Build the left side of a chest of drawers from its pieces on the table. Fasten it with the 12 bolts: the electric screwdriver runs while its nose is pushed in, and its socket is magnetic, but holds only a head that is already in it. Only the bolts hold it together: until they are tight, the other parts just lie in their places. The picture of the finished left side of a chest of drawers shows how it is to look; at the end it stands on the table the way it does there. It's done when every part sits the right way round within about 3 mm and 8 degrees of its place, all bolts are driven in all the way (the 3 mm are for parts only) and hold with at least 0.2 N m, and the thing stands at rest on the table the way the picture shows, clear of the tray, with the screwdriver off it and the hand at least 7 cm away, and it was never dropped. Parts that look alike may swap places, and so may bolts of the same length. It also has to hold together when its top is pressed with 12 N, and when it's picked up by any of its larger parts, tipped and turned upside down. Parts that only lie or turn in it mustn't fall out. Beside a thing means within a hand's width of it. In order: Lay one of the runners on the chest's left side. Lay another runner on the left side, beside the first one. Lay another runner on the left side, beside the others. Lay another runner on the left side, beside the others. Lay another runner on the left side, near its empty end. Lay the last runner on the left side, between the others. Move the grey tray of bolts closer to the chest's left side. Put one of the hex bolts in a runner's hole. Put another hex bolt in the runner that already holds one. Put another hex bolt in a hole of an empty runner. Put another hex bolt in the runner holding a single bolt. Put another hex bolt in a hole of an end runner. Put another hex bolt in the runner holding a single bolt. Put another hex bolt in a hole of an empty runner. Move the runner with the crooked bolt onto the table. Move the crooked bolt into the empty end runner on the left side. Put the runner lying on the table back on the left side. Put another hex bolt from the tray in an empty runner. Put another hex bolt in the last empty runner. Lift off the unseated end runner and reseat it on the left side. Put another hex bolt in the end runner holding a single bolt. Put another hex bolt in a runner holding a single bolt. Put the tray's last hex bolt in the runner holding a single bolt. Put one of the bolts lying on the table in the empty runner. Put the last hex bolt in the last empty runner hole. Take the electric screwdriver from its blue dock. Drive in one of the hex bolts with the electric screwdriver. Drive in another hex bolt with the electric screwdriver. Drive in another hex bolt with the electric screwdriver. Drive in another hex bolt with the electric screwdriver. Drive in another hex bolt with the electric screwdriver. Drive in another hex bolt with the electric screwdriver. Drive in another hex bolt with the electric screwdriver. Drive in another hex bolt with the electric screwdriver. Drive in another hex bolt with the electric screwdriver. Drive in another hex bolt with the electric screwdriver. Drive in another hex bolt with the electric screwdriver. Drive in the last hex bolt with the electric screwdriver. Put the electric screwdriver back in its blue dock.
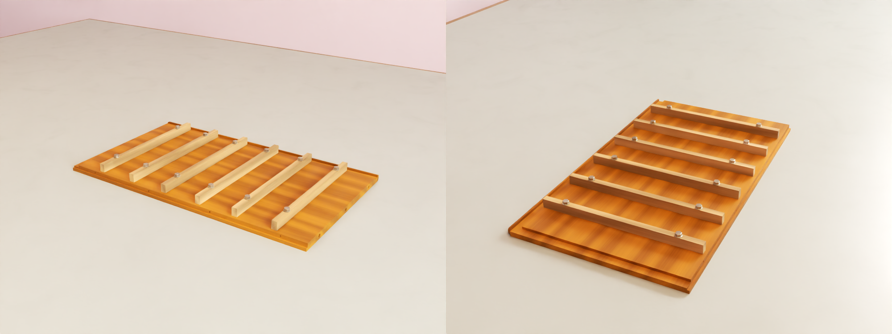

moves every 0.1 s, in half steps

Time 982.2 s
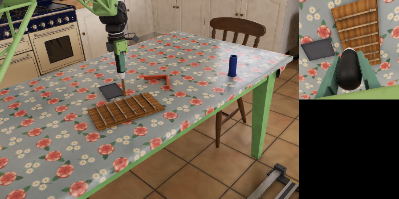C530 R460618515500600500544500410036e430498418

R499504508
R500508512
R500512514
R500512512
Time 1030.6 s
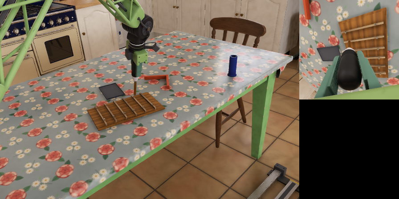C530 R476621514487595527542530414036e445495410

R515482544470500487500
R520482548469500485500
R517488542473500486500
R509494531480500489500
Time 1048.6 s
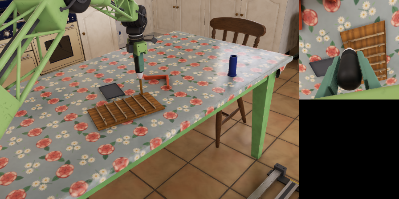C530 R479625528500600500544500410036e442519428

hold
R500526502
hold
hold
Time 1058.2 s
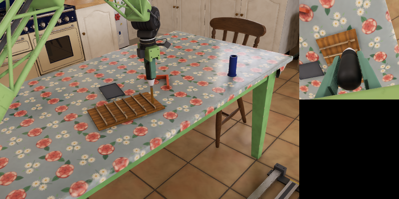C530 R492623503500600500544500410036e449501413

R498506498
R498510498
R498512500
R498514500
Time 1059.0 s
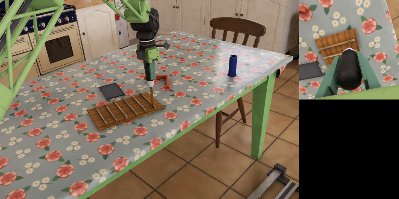C530 R491624503501600500544500410036e449501413

hold
hold
hold
hold
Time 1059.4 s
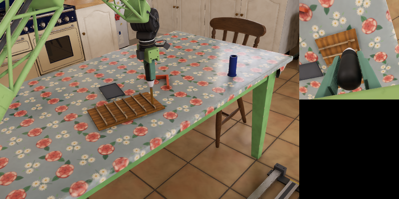C530 R491624503501600500544500410036e449501413

hold
hold
hold
hold
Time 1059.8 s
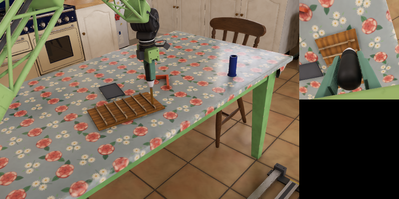C530 R491624503501600500544500410036e449501413

hold
R498512500
hold
R500510502
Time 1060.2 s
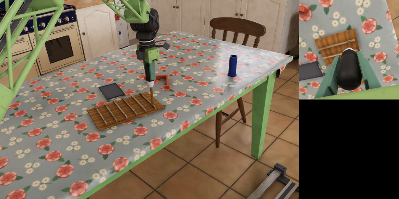C530 R491624503501600500544500410036e449501413

R500510502
hold
R498510500
hold
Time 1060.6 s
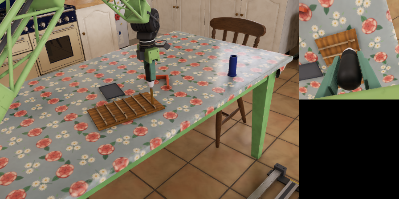C530 R491624503501600500544500410036e449502413

hold
hold
hold
R498510502
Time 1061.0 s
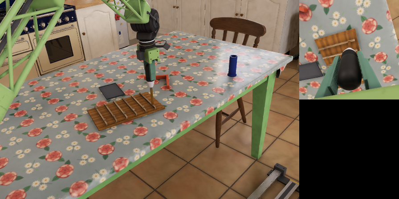C530 R491624503501600500544500410036e449502413

hold
hold
R500512500
R500516500
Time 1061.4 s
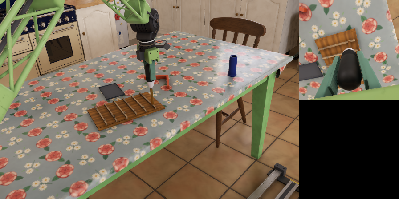C530 R491625503501600500544500410036e449502414

R498518500
R498520502
hold
R500522502
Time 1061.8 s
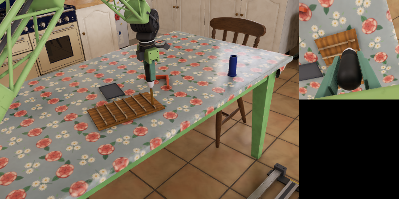C530 R491625503501600500544499410036e449502414

R498522500
hold
R498524500
hold
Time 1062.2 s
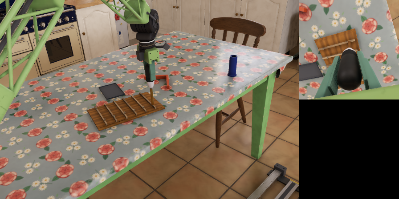C530 R491625503501600500544500410036e449502414

hold
R498522502
hold
hold
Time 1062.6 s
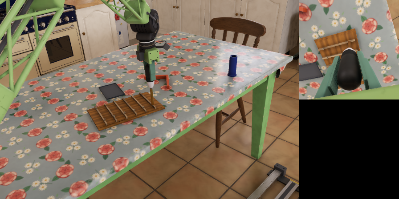C530 R491625503501600500544499410036e449502414

R500524500
hold
hold
R498522502
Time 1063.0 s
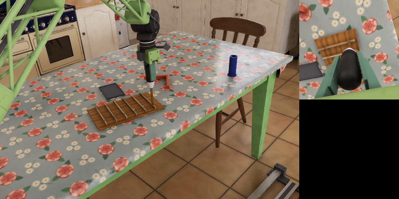C530 R491625503501600500544500410036e449502414

hold
hold
hold
R498522500
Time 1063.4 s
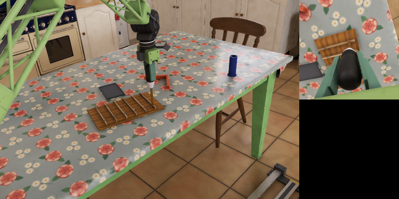C530 R491625503501600500544500410036e449502414

hold
R500524500
hold
hold
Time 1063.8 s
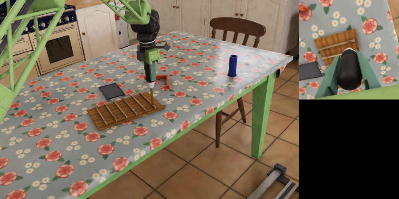C530 R491625503501600500545500411036e449502414

hold
hold
hold
R498524502
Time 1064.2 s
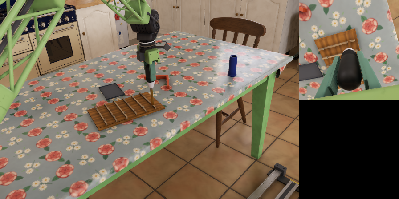C530 R491625503501600500544500410036e449502414

R497522505498500500500
R496520511494500499500
R491520518489500496500
R486518525487500494500
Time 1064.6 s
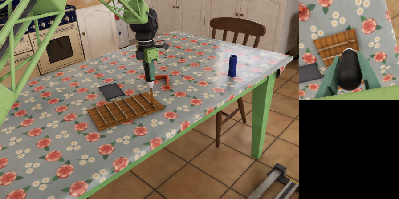C530 R491625504502600496544495410036e448505417

R484518529485500492500
R486518528485500494500
R485518531487500494500
R485516531487500494500
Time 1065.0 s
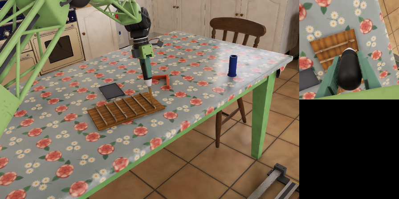C530 R488626510512597477542474413036e443517426

R486516528489498496500
R488516524493498497500
R493510517500500500500
R496504511504500501500
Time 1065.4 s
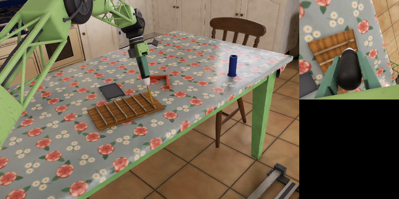C530 R486626514518592466540462417036e440527433

R499498504505500503500
R498490502
R493480497507500503500
R488468490511500506500
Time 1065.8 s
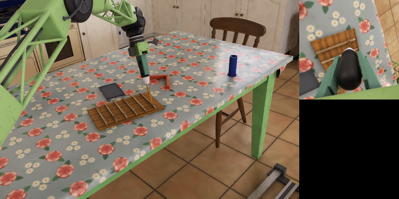C530 R485625514516594469541465416036e440524432

R484466478520500509500
R483474466526500512500
R479476457529500516500
R478480453531500517500
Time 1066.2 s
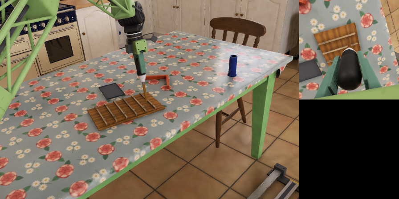C530 R482619508508599486543484411036e440506420

R481484458527500514500
R487486470518500509500
R494494485509502505500
hold
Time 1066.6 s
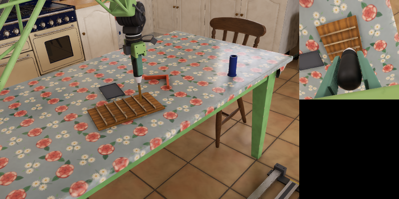C530 R479617501501600500544500410036e441493410

hold
R500498500
hold
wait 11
R503502495
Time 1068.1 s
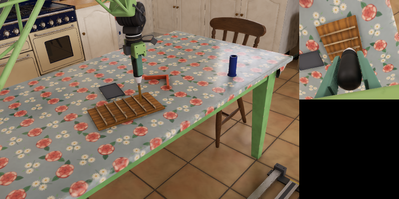C530 R479617501501600500543500410036e441493410

R507508491500498502500
R510512484
R511516482
R508514489
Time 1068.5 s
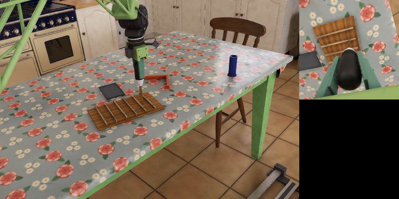C530 R481620498500600500544500410036e442493409

R505510495
R502506500
R500506500
R500506500
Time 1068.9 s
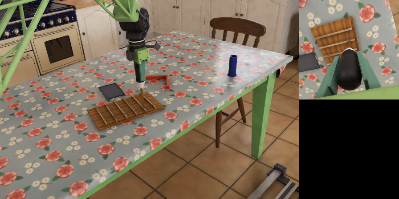C530 R481622498500600500544500410036e443494410

R500506500
R500512500
R500514502
R500514502
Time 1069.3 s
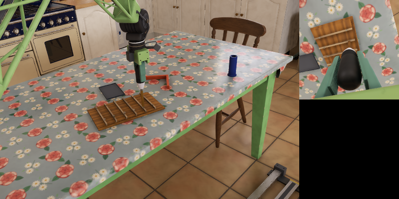C530 R481623498500600500544500410036e443495410

hold
R500512500
hold
hold
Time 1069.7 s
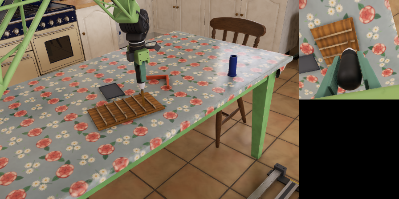C530 R482623498501600500544499410036e443495411

hold
hold
hold
hold
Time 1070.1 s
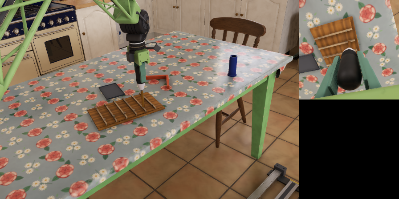C530 R481624498500600500544500410036e443495411

hold
hold
hold
R498510500
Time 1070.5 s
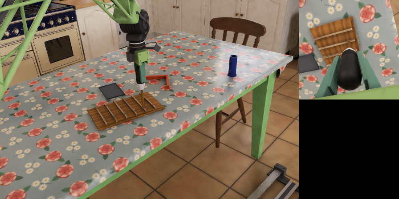C530 R481624498500600500544500410036e443495411

hold
hold
R500510502
hold
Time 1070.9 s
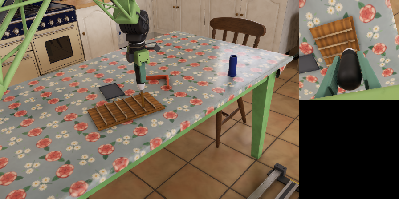C530 R481624498500600500544500410036e443495411

hold
R498510500
hold
R498512500
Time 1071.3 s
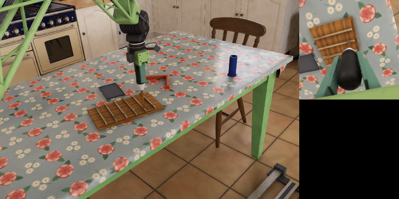C530 R481624498500600500544500410036e443495411

hold
hold
hold
hold
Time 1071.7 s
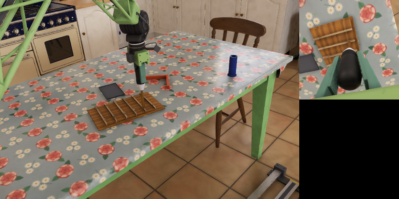C530 R481624498500600500544500410036e443495411

R500510502
hold
R500514500
R498518500
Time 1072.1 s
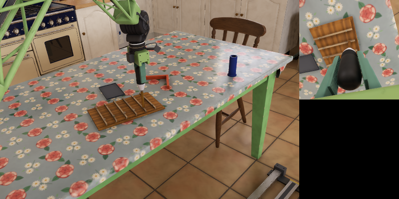C530 R481624498500600500544500410036e443496411

hold
R498520502
R500522502
hold
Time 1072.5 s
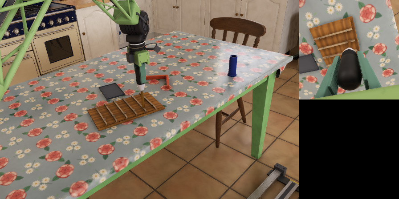C530 R481625498500600500544500410036e443496411

hold
R498524500
hold
hold
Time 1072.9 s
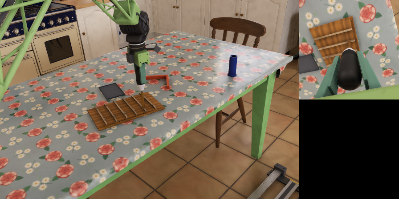C530 R481625498500600500544500410036e443496411

hold
R500524502
hold
R500526502
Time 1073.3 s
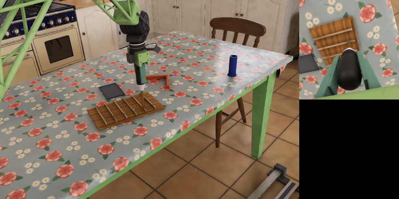C530 R481625498500600500544500410036e444496411

hold
R498524500
hold
hold
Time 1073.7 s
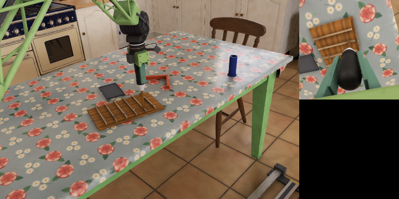C530 R481625498500600500544500410036e443496411

hold
hold
hold
R500524502
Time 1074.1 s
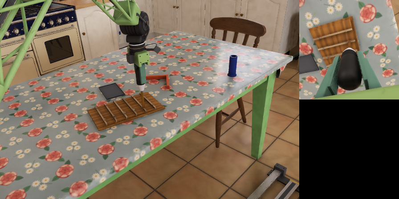C530 R481625498500600500544500410036e443496411

hold
hold
hold
hold
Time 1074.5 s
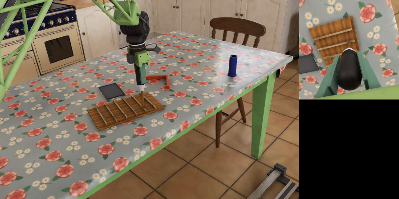C530 R481625498500600500544500410036e444496411

R498524500
hold
hold
hold
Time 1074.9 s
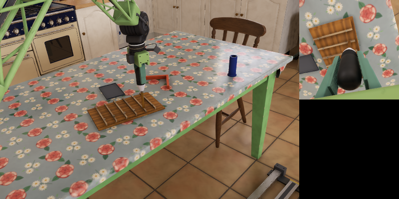C530 R481625498501600500544499410036e443496411

hold
hold
R498524502
hold
